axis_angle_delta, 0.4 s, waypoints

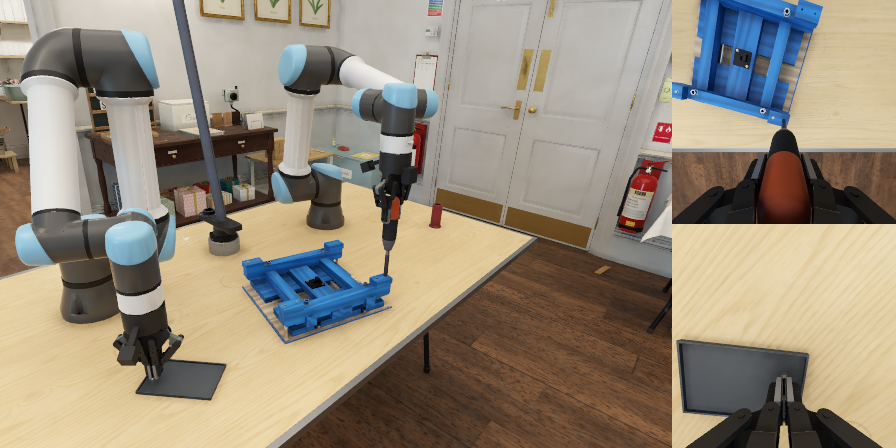R 420 -436 41, -2 2 -100, -70 -71 0, 2. L 567 119 267, 2 0 -100, 0 100 0, 36. Camera 1106 -685 624, -62 69 -38, 73 68 4

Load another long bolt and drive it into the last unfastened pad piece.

right position: 0.0 0.8 3.0; rotation: 0.30 0.35 -0.88 30.9; gripper: 0.1
left position: -1.4 -3.4 4.3; rotation: -0.87 0.43 -0.23 0.1; gripper: 0.1
